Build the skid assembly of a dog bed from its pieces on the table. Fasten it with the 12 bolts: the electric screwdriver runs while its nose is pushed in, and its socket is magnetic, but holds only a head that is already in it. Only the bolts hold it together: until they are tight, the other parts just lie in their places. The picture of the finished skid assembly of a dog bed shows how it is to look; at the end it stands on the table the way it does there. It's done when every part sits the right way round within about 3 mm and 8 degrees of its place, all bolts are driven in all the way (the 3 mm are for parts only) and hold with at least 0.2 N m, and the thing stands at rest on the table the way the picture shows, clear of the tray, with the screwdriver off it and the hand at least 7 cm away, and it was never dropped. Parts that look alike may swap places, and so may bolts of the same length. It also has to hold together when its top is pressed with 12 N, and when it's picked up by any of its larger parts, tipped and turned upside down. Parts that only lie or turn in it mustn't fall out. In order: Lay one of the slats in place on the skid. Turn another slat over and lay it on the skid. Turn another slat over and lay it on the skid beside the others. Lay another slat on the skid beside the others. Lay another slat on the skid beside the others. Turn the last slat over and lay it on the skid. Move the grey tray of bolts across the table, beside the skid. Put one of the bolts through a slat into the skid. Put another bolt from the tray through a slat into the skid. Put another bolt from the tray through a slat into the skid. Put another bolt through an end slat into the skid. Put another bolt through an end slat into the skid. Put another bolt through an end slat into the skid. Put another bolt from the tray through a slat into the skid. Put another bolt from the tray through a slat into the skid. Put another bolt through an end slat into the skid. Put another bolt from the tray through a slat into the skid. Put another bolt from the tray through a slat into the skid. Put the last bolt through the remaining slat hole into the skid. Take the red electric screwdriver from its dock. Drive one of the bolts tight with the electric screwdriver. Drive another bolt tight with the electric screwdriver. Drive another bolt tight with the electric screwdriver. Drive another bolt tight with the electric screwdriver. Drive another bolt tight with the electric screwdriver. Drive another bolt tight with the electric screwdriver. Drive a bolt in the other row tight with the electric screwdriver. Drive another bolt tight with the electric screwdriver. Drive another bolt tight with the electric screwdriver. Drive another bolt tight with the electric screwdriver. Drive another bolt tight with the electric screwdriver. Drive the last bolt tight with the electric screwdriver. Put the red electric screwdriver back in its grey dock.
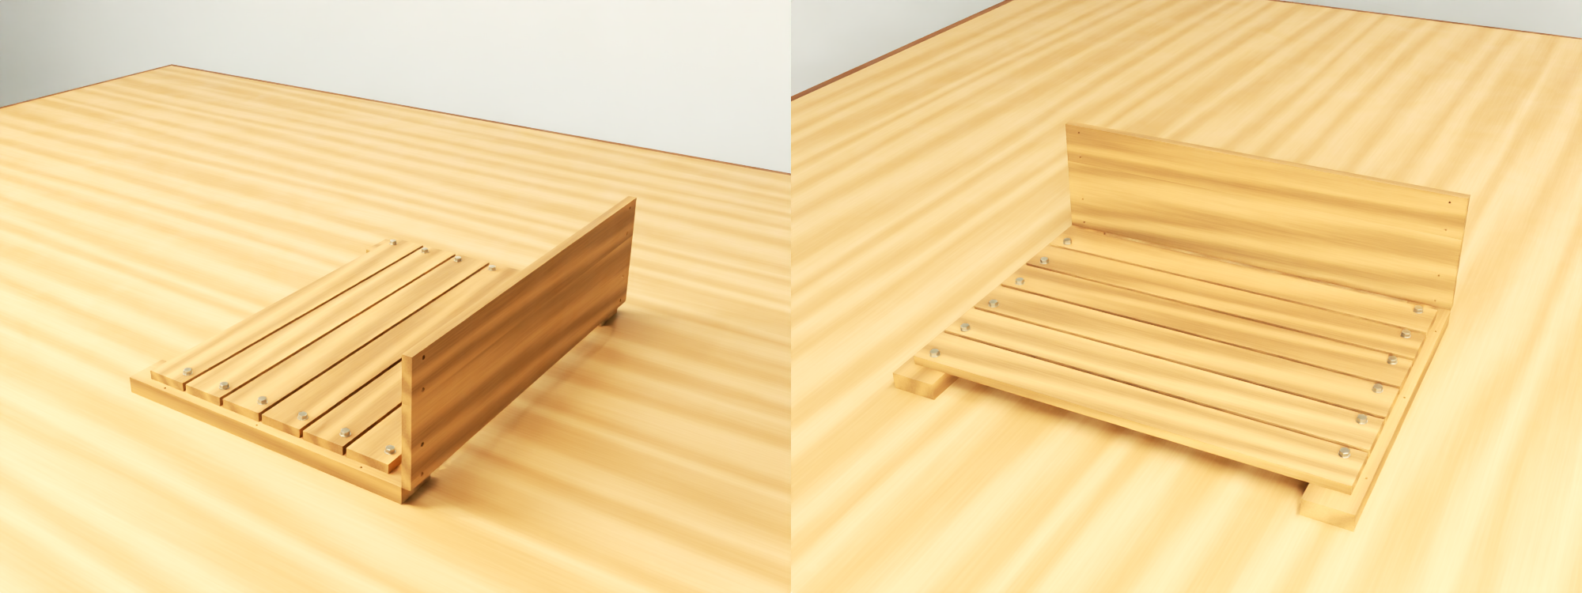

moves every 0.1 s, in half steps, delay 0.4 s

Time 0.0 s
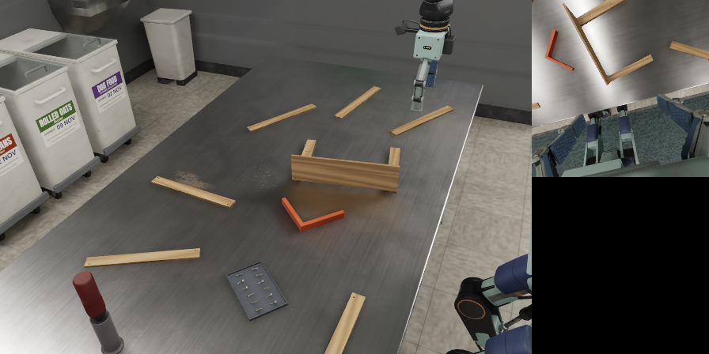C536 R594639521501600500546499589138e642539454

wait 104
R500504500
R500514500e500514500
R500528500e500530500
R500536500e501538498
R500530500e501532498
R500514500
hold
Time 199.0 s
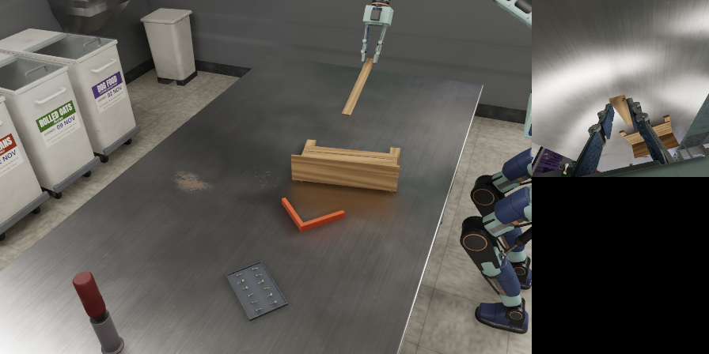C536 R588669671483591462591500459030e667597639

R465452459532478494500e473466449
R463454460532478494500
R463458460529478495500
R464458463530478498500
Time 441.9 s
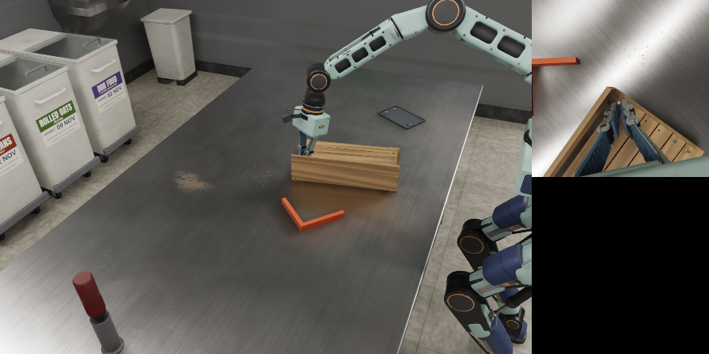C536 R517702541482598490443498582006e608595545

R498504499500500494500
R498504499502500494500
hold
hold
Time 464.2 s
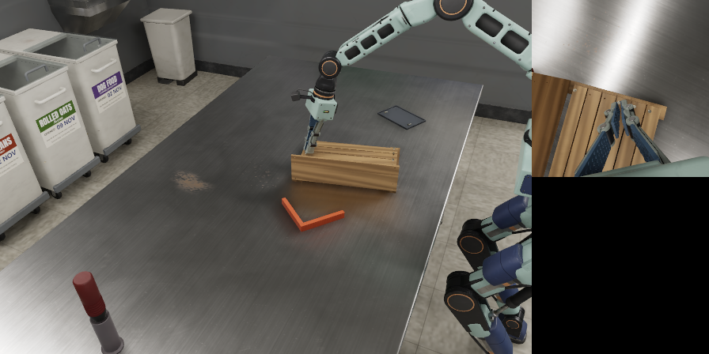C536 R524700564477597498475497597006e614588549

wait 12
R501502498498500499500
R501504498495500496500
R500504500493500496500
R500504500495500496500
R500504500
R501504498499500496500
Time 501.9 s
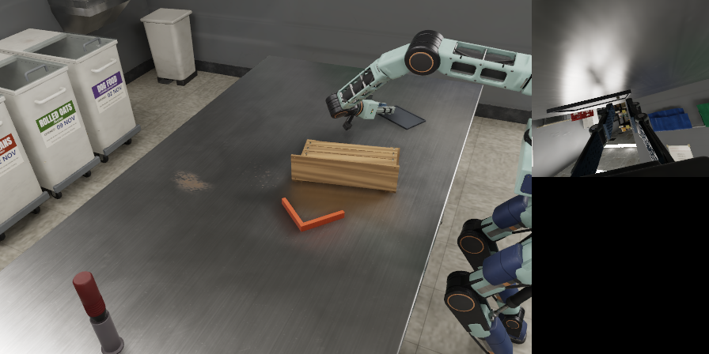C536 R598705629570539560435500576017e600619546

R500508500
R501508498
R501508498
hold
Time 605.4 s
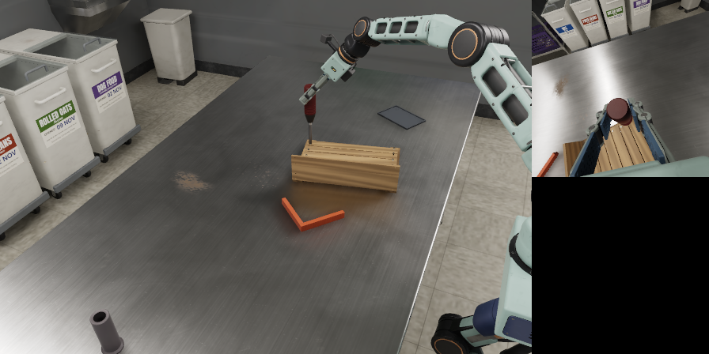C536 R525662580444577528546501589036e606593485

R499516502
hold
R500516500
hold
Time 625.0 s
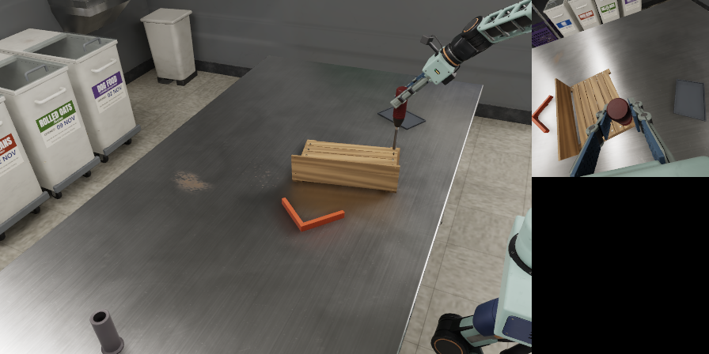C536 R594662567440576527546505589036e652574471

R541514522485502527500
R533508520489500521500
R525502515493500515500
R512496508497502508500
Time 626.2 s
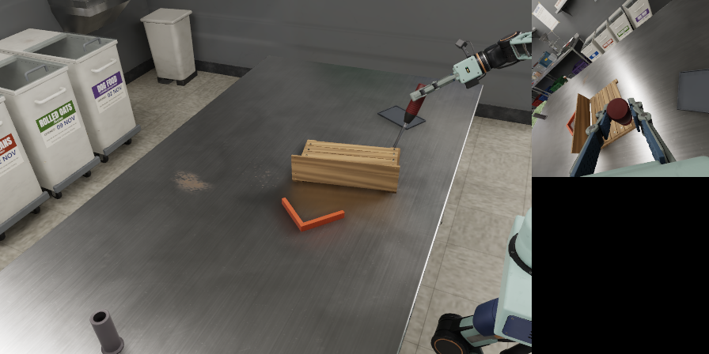C536 R610665576417554514539537584036e665600483

hold
hold
hold
hold
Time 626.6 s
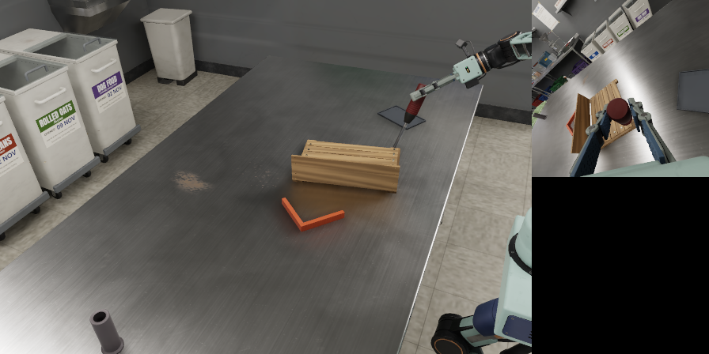C536 R610665576417554514539537584036e665600483

hold
hold
hold
hold
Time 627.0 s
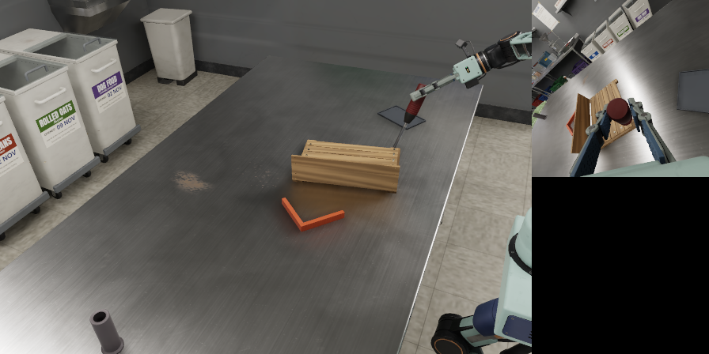C536 R610665576417554514539537584036e665600483

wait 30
R500496500
R500492500
R494484494501500496500
R476478477504500487500
R458474463508500475500
R448472455513500468500
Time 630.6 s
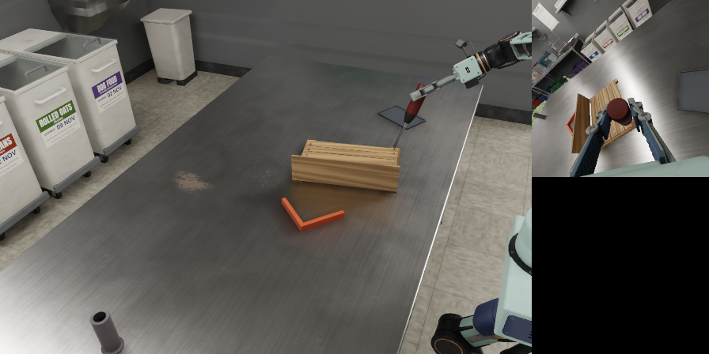C536 R610665576417554514539537584036e665600483

R446474452515500467500
R449480451518498470500
R455486458517496474500
R465492467513498479500
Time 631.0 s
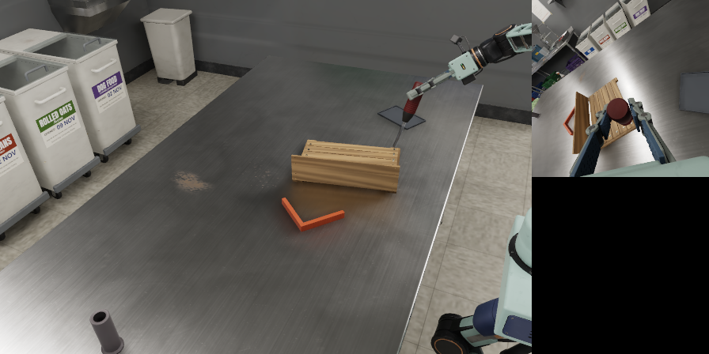C536 R603660571425564518543528586036e660582475

R476498477509498486500
R491500489504498493500
R499498497
hold
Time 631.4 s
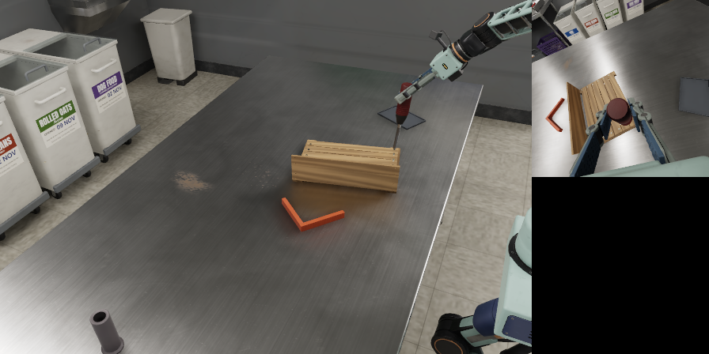C536 R593657562440575527546506588036e650566465

hold
hold
hold
hold
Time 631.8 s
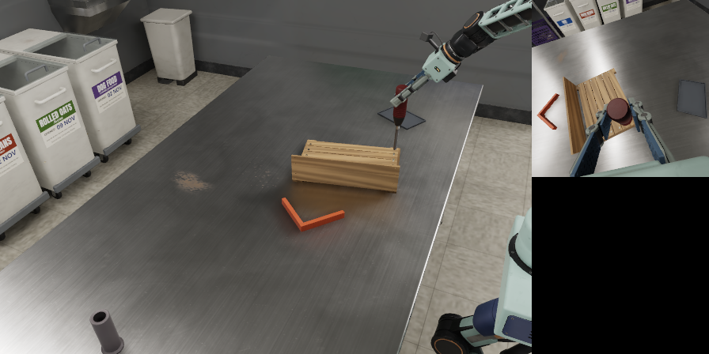C536 R590657560443577528546501589036e649565463

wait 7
R501498498
R498502493
R497504491
R497504491
R499506491
R498506493
R499506497
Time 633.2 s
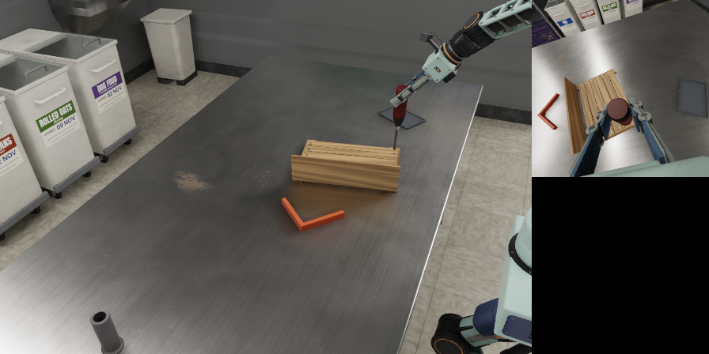C536 R590658559443577529546501589036e649564463

R500506500
R500504500
R501504498
R501506498
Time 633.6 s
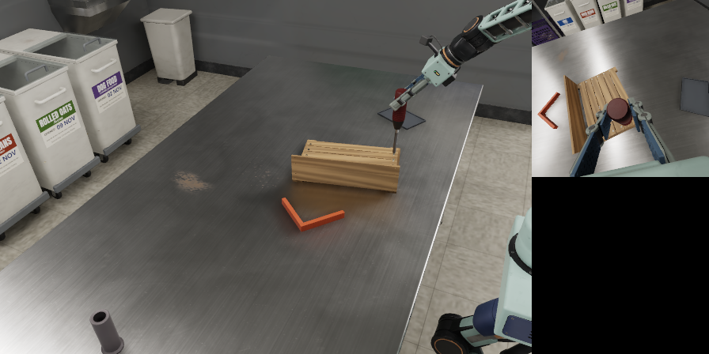C536 R589659557443577529546501589036e649564463

R500508500500500500500
R500510500
R500510500
R501512498
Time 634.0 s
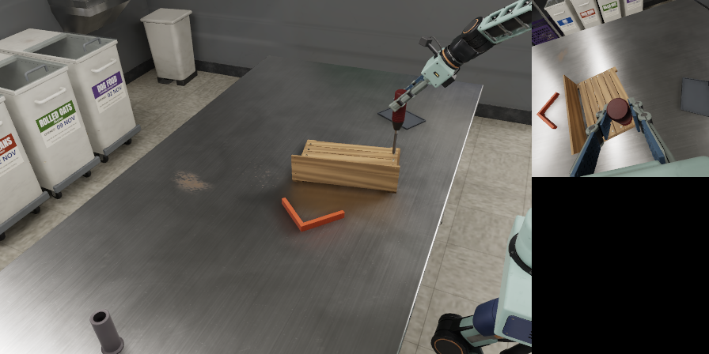C536 R590660557443577529546501589036e649565463

R501512498
hold
R497510501
hold
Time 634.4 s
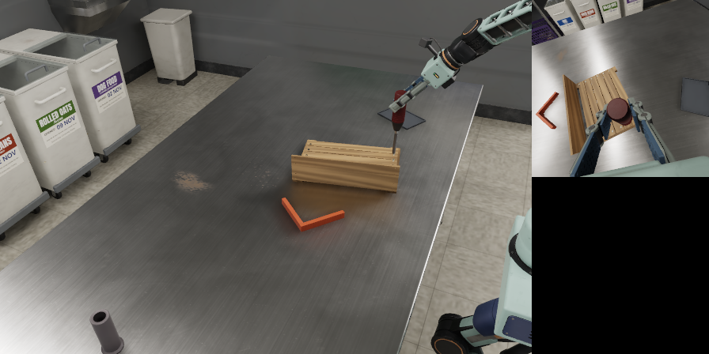C536 R590661557443577529546500589036e649565463

R501512498
hold
R495512503
hold
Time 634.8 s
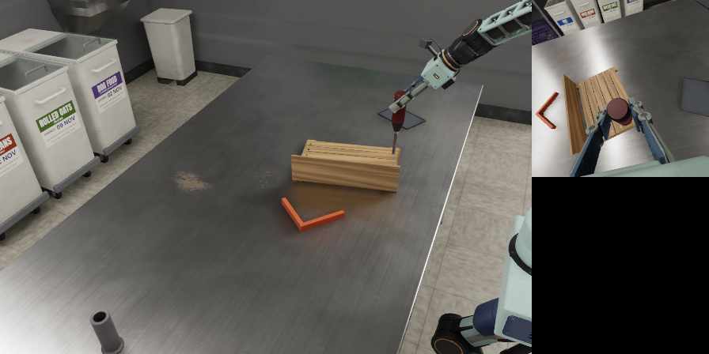C536 R590661557443577529546500589036e649565463

R504514501
hold
hold
hold
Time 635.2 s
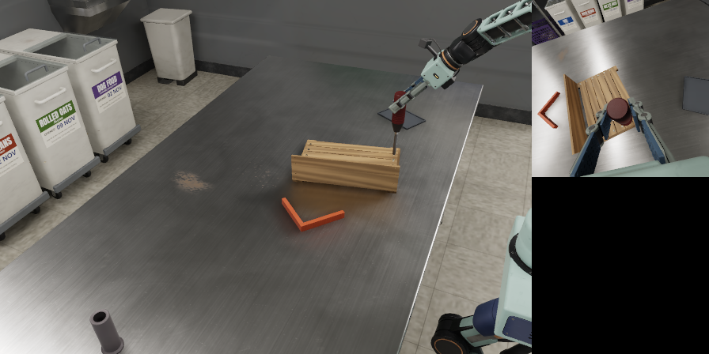C536 R589661557443577528546502589036e649565464

R501516504
hold
R505516497
hold
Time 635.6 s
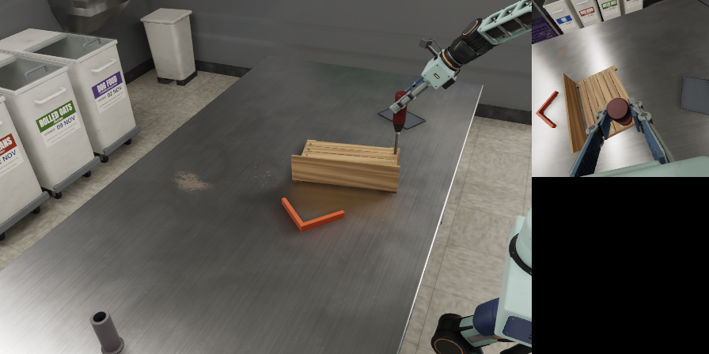C536 R590661557444578528546501589036e649565463

hold
R498516506
hold
R508518496
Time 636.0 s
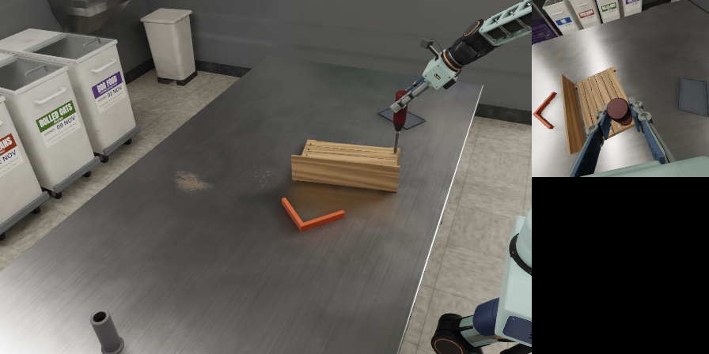C536 R590661557444577530546500589036e649565463

hold
hold
hold
R501506503
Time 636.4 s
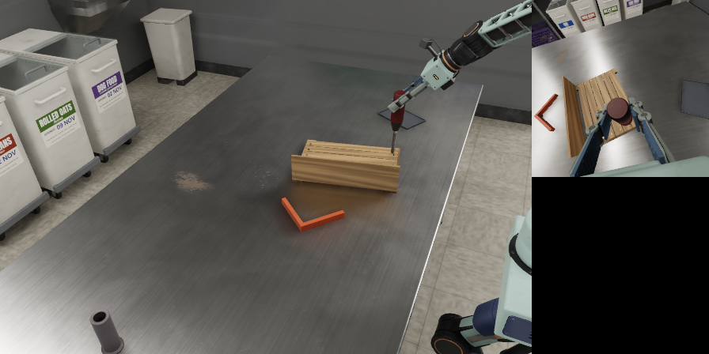C536 R590661558443576531546499589036e650565464

hold
R504508506
hold
hold
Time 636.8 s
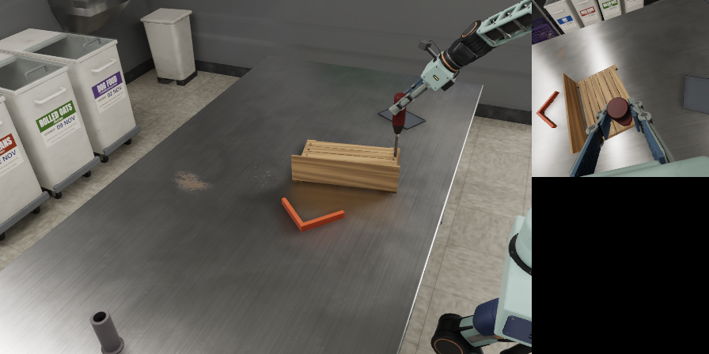C536 R589662557443577527546502589036e649566464

R509510503
R508510501
R504510495
hold
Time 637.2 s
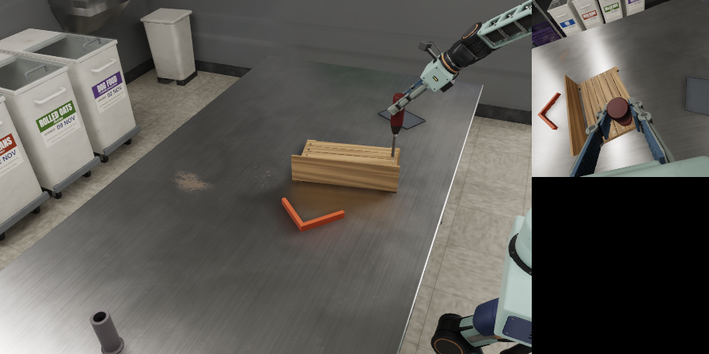C536 R588663557441576528546503589036e651566465

R496510494
R494510498
hold
hold
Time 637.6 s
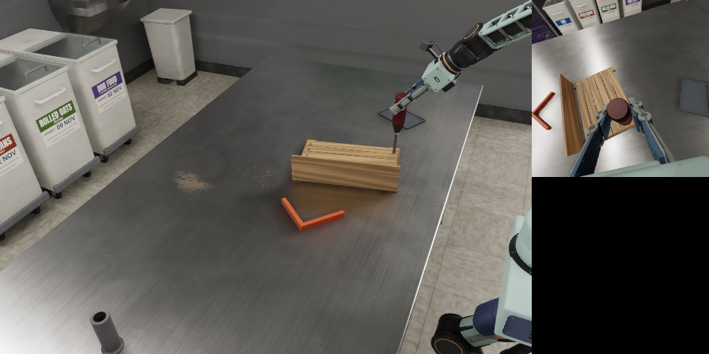C536 R591663558444577530546498589036e649565464

hold
hold
hold
R499510496
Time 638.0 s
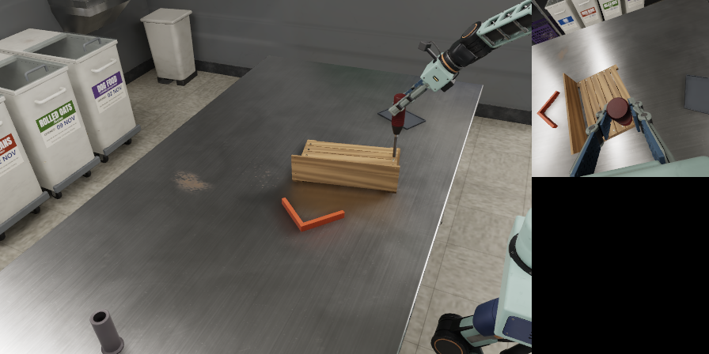C536 R589663557442576528545503589036e650566465

hold
hold
hold
hold
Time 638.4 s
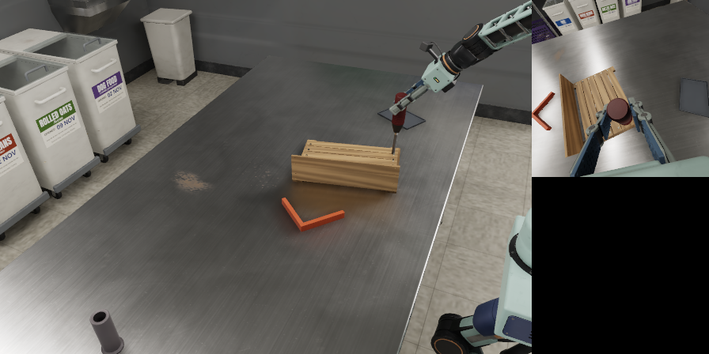C536 R590663558444576531546498589036e650566464

hold
hold
hold
hold
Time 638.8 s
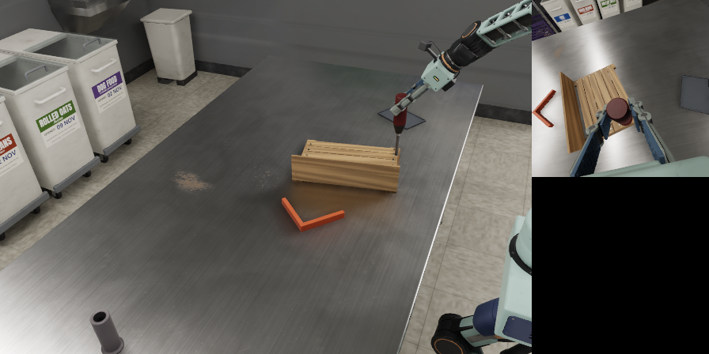C536 R590663557445578528546501589036e649565464

hold
hold
hold
hold
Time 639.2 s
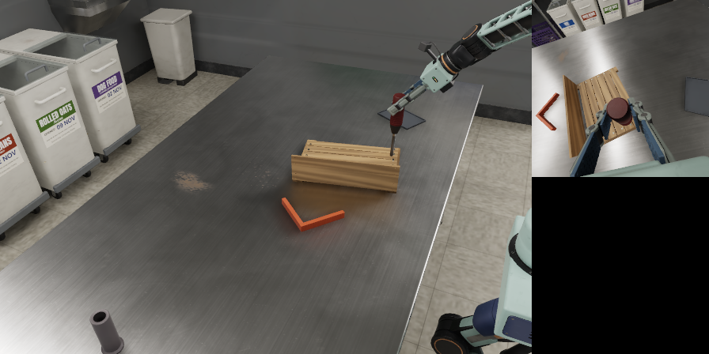C536 R589663558442576530546500589036e651566464

hold
hold
hold
hold
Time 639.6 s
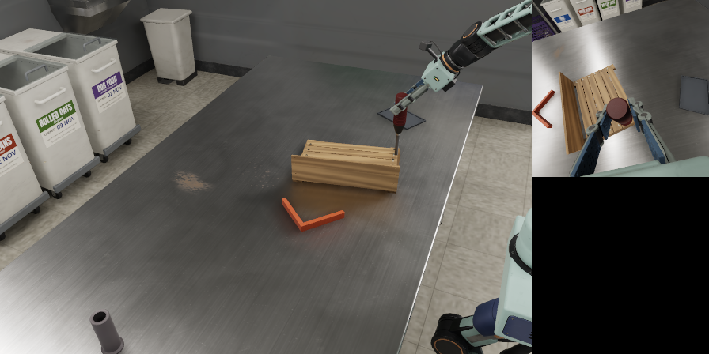C536 R590663557444578528546501589036e649566464

hold
hold
hold
hold
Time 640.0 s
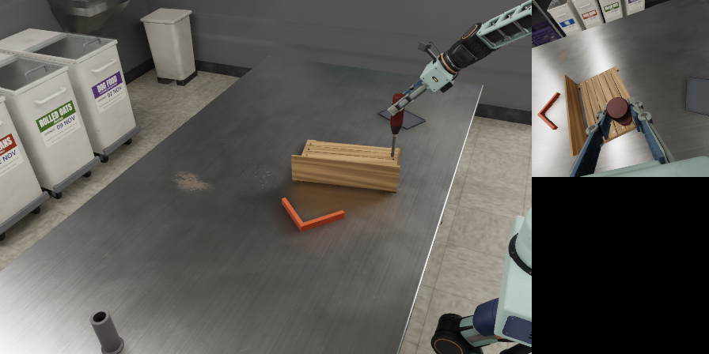C536 R589663557441576529546502589036e651566464

hold
hold
hold
hold
